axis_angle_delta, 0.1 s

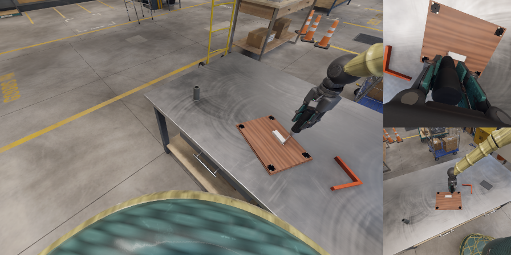R 639 -358 185, 0 0 -100, 87 50 0, 34. Camera 125 14 663, 63 12 -77, 19 -98 0

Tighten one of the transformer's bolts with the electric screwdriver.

position: 0.0 0.0 -0.3; rotation: 0.68 0.71 -0.17 0.3; gripper: 2.5
